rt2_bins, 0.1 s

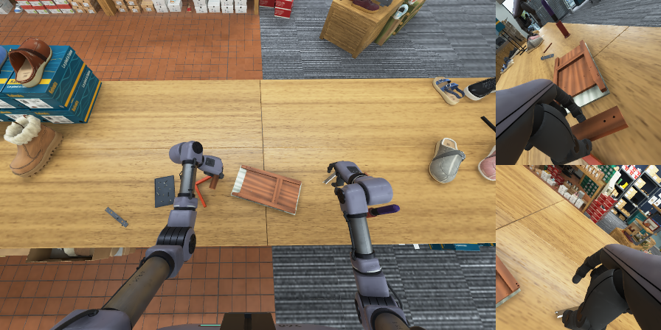R 440 -349 931, 0 1 -100, 100 0 0, 26, tips 15 18 124, 23 75 126, 5 44 74, -11 40 66, -27 38 59. L 481 151 826, 0 1 -100, 10 100 1, 13, tips 15 -27 124, 22 -64 126, 5 -45 62, -12 -43 56, -28 -40 51. Base. Head 0 69. Camera 216 1 1645, 36 0 -93, 0 -100 0

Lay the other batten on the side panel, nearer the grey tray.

0 128 128 128 128 128 128 187 128 128 128 128 128 128 128 128 128 128 128 128 128 128 128 128 128 128 128 128 128 255 128 128 128 128 128 128 128 128 128 128 128 128 128 128 128 125 105 128 128 128
